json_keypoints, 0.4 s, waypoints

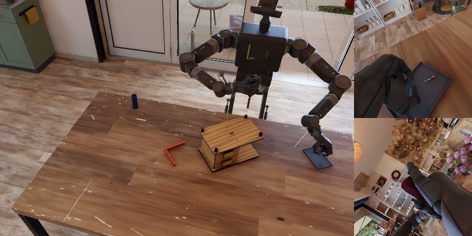R 442 22 1187, -64 72 29, 77 63 11, 0, tips 67 96 77, 21 33 81, 5 28 67, -11 26 62, -27 37 71. L 527 433 788, 28 1 -96, 3 -100 0, 3, tips 17 -34 107, 18 -61 108, 7 -43 74, -10 -40 66, -21 -39 60. Base. Camera 1743 -56 2065, -70 -20 -69, -27 96 -1
{"right": {"points": [518.7, -63.8, 1152.6, 434.8, 15.9, 1185.9, 450.1, 28.5, 1188.1], "thumb": [66.7, 96.2, 76.9], "index": [20.7, 33.4, 81.1], "middle": [5.0, 27.8, 67.2], "ring": [-11.3, 26.5, 62.0], "little": [-27.0, 36.7, 71.3]}, "left": {"points": [493.5, 432.7, 903.6, 527.6, 421.9, 788.5, 527.0, 445.1, 788.4], "thumb": [17.3, -33.7, 106.6], "index": [18.3, -60.7, 107.9], "middle": [6.5, -43.2, 74.1], "ring": [-10.0, -40.0, 65.9], "little": [-21.3, -39.0, 59.6]}, "base": [0.0, 0.0, 0.000]}

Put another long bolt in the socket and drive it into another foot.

{"right": {"points": [518.5, -63.9, 1153.9, 434.5, 15.8, 1186.7, 449.8, 28.5, 1188.9], "thumb": [64.4, 95.2, 80.3], "index": [21.0, 33.0, 75.4], "middle": [5.5, 29.6, 61.2], "ring": [-11.4, 27.7, 57.4], "little": [-27.0, 37.1, 68.4]}, "left": {"points": [494.7, 438.4, 900.8, 528.7, 428.4, 785.5, 527.3, 452.2, 785.5], "thumb": [17.2, -32.9, 106.6], "index": [18.1, -60.9, 108.2], "middle": [6.5, -43.2, 74.5], "ring": [-10.0, -40.0, 65.8], "little": [-21.2, -39.0, 60.0]}, "base": [0.1, 0.2, 0.000]}
